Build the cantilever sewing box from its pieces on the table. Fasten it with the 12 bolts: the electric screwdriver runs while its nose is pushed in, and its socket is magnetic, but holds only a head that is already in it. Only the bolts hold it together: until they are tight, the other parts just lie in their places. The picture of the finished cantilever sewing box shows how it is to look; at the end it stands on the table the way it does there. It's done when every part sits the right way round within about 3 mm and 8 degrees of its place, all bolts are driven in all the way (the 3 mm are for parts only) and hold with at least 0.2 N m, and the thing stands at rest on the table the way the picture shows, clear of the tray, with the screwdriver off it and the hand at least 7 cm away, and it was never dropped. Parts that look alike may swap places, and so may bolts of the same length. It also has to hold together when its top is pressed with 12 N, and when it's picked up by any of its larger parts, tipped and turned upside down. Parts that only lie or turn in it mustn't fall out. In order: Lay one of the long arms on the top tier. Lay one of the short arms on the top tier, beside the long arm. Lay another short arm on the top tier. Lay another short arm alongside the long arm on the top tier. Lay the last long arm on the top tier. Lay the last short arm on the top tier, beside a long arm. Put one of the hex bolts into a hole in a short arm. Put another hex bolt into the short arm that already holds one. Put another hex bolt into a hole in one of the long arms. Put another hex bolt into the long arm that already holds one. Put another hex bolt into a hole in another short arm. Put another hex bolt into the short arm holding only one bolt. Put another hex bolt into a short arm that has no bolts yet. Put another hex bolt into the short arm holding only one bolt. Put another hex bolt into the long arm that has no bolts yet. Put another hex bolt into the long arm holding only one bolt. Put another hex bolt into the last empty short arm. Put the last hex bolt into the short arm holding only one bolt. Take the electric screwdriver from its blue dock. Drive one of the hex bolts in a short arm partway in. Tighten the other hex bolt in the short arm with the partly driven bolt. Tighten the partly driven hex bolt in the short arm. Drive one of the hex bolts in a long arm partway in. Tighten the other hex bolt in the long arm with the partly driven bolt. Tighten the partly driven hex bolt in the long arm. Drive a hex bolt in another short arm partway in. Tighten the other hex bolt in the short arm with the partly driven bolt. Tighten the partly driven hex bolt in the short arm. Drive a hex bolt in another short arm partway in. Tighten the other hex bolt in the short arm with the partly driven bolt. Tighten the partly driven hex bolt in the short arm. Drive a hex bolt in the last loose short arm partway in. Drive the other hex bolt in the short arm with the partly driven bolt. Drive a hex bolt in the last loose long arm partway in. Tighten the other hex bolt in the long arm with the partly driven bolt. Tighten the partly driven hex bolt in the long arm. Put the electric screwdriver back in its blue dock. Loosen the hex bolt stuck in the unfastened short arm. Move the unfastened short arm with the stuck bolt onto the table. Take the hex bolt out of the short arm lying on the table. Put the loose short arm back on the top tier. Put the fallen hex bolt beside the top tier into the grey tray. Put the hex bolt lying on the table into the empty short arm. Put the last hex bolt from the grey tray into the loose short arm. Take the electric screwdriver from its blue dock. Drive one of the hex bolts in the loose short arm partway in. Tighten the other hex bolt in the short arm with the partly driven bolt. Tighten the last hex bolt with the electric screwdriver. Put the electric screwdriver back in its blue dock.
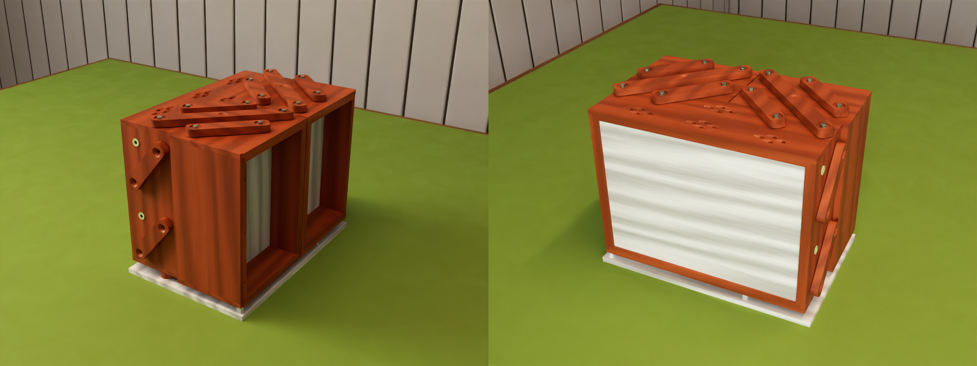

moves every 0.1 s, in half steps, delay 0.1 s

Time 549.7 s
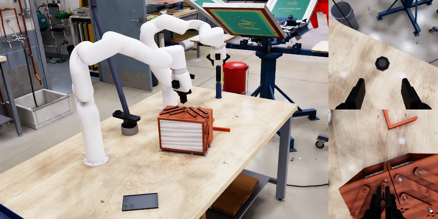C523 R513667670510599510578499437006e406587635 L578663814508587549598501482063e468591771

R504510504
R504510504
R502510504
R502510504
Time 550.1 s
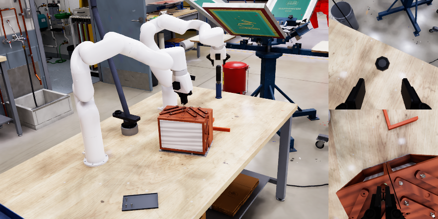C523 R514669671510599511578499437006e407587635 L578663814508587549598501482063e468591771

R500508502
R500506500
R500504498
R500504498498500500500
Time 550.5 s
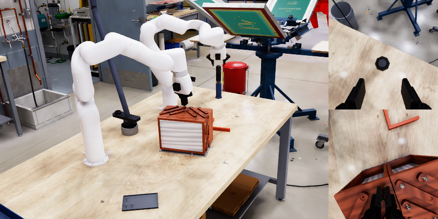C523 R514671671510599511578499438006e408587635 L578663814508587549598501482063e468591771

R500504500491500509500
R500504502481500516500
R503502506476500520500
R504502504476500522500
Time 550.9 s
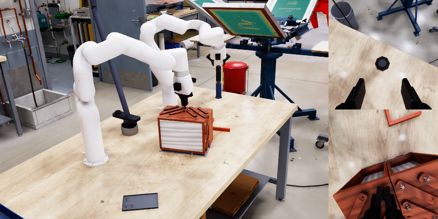C523 R514672671505600505578499438006e411588637 L578663814508587549598501482063e468591771

R504502504476500522500
R504504502478500520500
R500504504485498513500
hold
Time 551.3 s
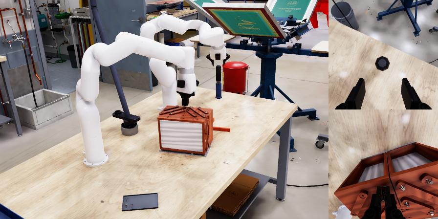C523 R514672672490599488578500438006e422592642 L578663814508587549598501482063e468591771

R502500502498500500500
R504502502
R504502502
R504500502
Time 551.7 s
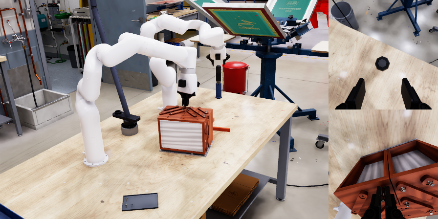C523 R515673672488598485578500438006e424593643 L578663814508587549598501482063e468591771

R504500502
R504502502
R504502502
R504500502
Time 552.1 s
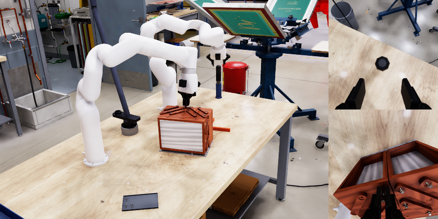C523 R516673672488598485578500438006e425594644 L578663814508587549598501482063e468591771

R504500502
R504500502
R502500502
hold
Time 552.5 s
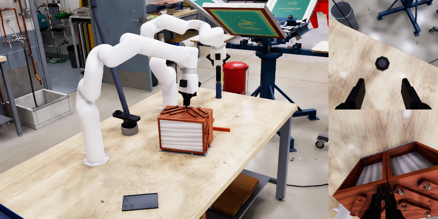C523 R517673673488598485578500438006e426594644 L578663814508587549598501482063e468591771

hold
hold
hold
hold
Re510500475
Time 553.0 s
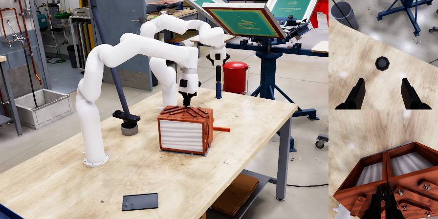C523 R517673673488598485578500438006e426594644 L578663814508587549598501482063e468591771

hold
hold
hold
hold
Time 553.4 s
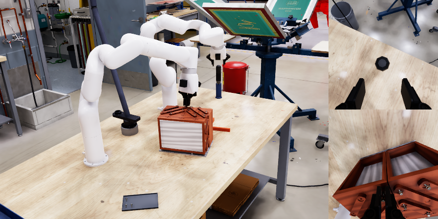C523 R516673673488598485578500438006e427594641 L578663814508587549598501482063e468591771

hold
hold
hold
hold
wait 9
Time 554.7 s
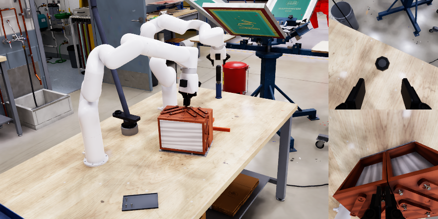C523 R517673673488598485578500438006e427594641 L578663814508587549598501482063e468591771

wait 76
R500500500500500500507
hold
R500500500500500500515
R500500500500500500508
hold
R500496500
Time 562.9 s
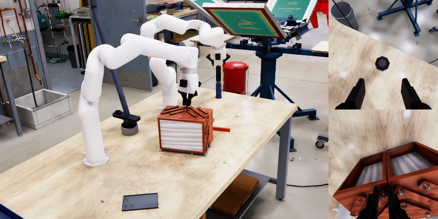C523 R517673673488598485578500438021e427594641 L578663814508587549598501482063e468591771

R500488500
R502478500
R502470498500504500500
R509468493500514500500
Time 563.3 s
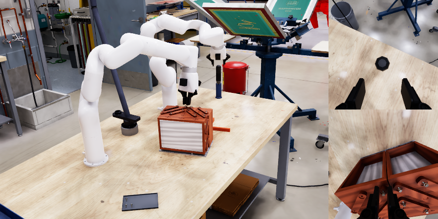C523 R517671673488598485578500438014e427594641 L578663814508587549598501482063e468591771

R519468486500526500512
R524474482500534502500
R526480481500538502500
R528484479500540500500
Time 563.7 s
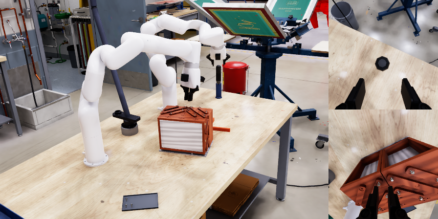C523 R520665671486598487568500426021e429595641 L578662814508587549598501482063e468591771

R528486477500540500500
R528488481500540500500
R528488479500540500500
R528490479500538500500
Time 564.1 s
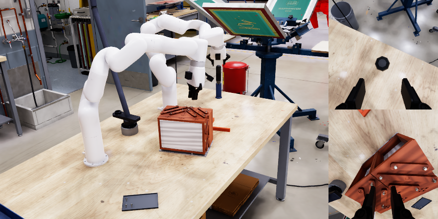C523 R525661666483598492544500410026e435598640 L578662814508587549598501482063e468591771

R528492475500540500500
R523496472500538498500
R517496470502538498500
R514496460502540496500
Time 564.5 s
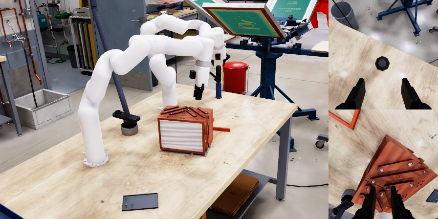C523 R530660662482598497518500402026e439601640 L578663814508587549598501482063e468591771

R508500455500540496500
R502504454499538494500
R499504446499538492500
R494504438499538490500
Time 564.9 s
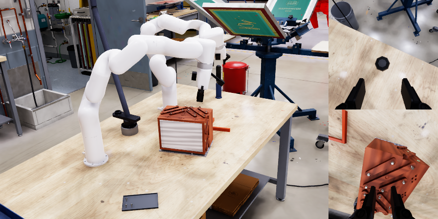C523 R532660653485599501490500401026e437599637 L578663814508587549598501482063e468591771

R488508437497538490500
R483512427497540490500
R479514424497538490500
R474516420495536488500
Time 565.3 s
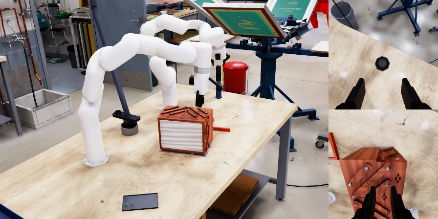C523 R530661640492600503463500407026e429594633 L578663814508587549598501482063e468591771

R471514412493536487500
R465520409491536487500
R459522404489538489500
R456522402489536489500
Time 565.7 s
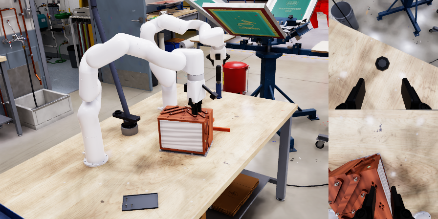C523 R524665623501600500440500420026e418590631 L578663814508587549598501482063e468591771

R457522406489532489500
R452524400487532487500
R450524400485532489500
R450526402485532489500
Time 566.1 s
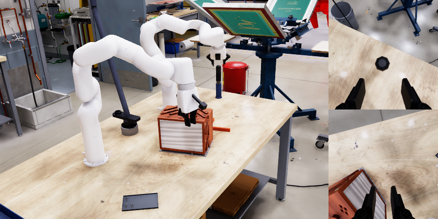C523 R515670602507599491422500437026e408587629 L578663814508587549598501482063e468591771

R451526404485532489500
R447528405483530492500
R443528407481530492500
R441532411479528492500
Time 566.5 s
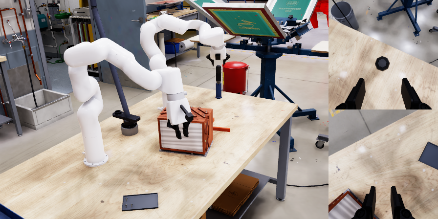C523 R505675583511597478410500456026e401587628 L578663814508587549598501482063e468591771

R439532411477528492500
R438534418477526494500
R434536418475526494500
R431538426473524495500
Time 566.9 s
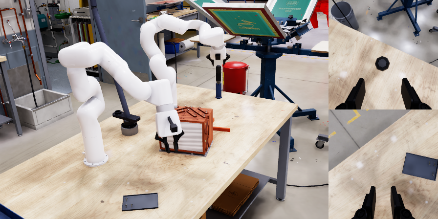C523 R492682565509592462403499475026e398586628 L578663814508587549598501482063e468591771

R423544431469522495500
R416548444468518497500
R412552458464514497500
R409554475462508498500
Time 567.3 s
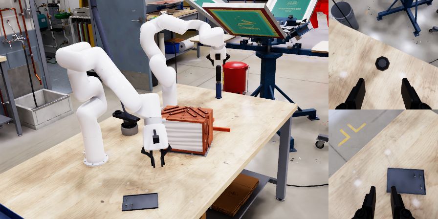C523 R477690551505582443400499490026e397586627 L578663814508587549598501482063e468591771

R409554491462504498500
R407556499462502500500
R410558501462502500500
R418564502464500499500
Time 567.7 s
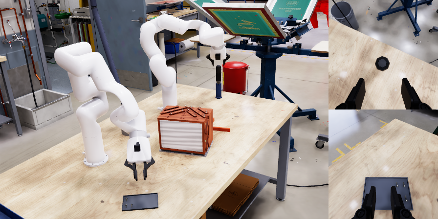C523 R458701548504565424400500495026e396586627 L578663814508587549598501482063e468591771

R432566503468500499500
R458556504478500498500
R480546502
R498526498494500501500
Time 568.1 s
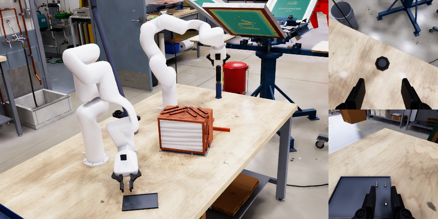C523 R443715548504549413400500495026e408588621 L578662814508587549598501482063e468591771

hold
hold
R502498500
hold
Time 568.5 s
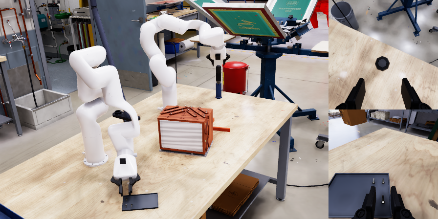C523 R443718548504546412400499495026e414590619 L578663814508587549598501482063e468591771

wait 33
R500502500500504500484
R500506500500510500500
R502508500500516500500
R502512500500518500500
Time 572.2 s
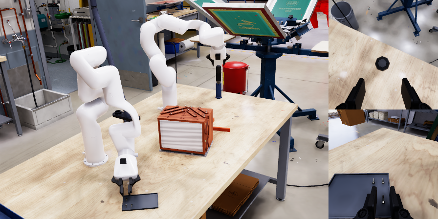C523 R443718548501546411400499498018e415590618 L578663814508587549598501482063e468591771

R502510500500514500500
R500510502500510500500
R500508500
R500508500
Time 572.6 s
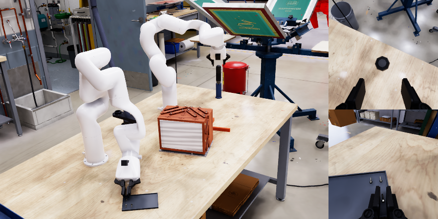C523 R443720548492546412400500509010e420592617 L578663814508587549598501482063e468591771

R498508500
hold
R500500500
hold
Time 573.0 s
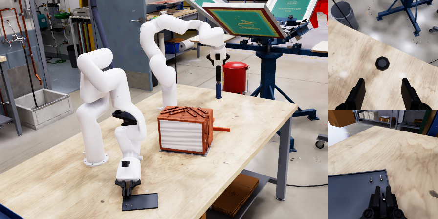C523 R444722548492546412400500509010e422593616 L578663814508587549598501482063e468591771

hold
hold
hold
hold
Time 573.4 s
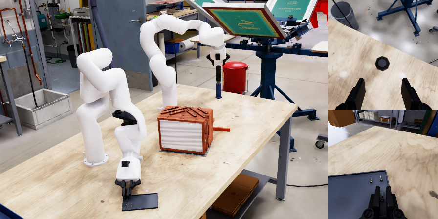C523 R443721548492546412400500509010e421593617 L578663814508587549598501482063e468591771

hold
R500500500
R502500500
R504500500
R506502499
R508502499
R506502499
R506500499
